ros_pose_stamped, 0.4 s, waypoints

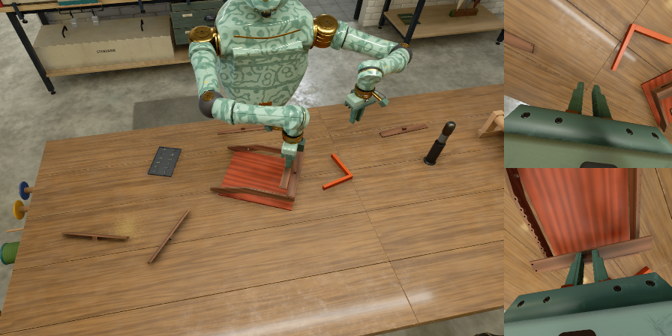R 565 -5 128, 0 0 -100, -90 43 0, 17. L 430 290 162, 0 0 -100, 31 -95 0, 17. Base. Camera 1343 -291 1068, -63 12 -77, 19 98 0
right_pose: {position: {x: 0.5649, y: -0.0051, z: 0.1285}, orientation: {x: -0.534, y: 0.846, z: 0.000, w: 0.001}}
right_gripper: {position: 0.0166}
left_pose: {position: {x: 0.4297, y: 0.2900, z: 0.1622}, orientation: {x: 0.987, y: 0.159, z: -0.002, w: 0.002}}
left_gripper: {position: 0.0165}
base: {forward: 0.0000, left: 0.0000, turn_left: 0.000}

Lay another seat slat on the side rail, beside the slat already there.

right_pose: {position: {x: 0.5637, y: -0.0071, z: 0.1159}, orientation: {x: -0.534, y: 0.846, z: 0.000, w: 0.001}}
right_gripper: {position: 0.0000}
left_pose: {position: {x: 0.4296, y: 0.2900, z: 0.1622}, orientation: {x: 0.987, y: 0.159, z: -0.002, w: 0.002}}
base: {forward: 0.0000, left: 0.0001, turn_left: 0.000}
